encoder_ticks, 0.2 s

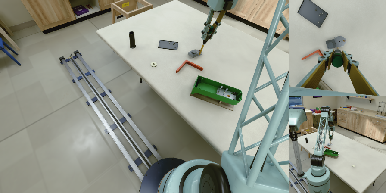R joints 10 39 89 1 53 -28, 855 -147 166, 0 1 -100, 31 -95 -1, 33. Torso joints 7. Base. Head 2 57. Camera 50 213 664, 55 2 -84, 4 -100 0
2164,2487,3060,2056,2652,1725,33,7,0,0,2048,2076,2692

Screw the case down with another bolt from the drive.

2163,2488,3061,2049,2649,1655,0,7,0,0,2048,2076,2692
